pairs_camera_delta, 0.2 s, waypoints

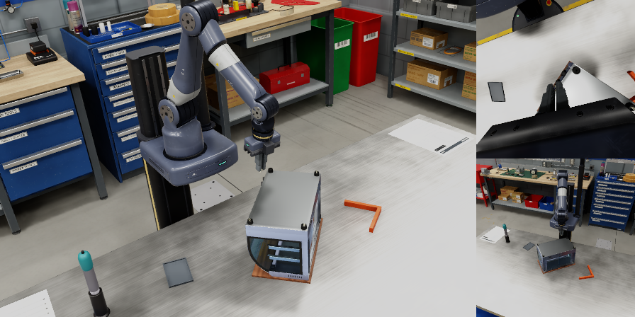R 74 26 1637, -3 80 60, 83 -32 46, 6. Base. Camera 1088, -9 -86 -50

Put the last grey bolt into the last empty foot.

position x=+27 y=-20 z=+12 rotation rx=-3.1 ry=+3.2 rz=-2.0 grip=-6 | base forward=+0 left=+0 turn_left=+0.0
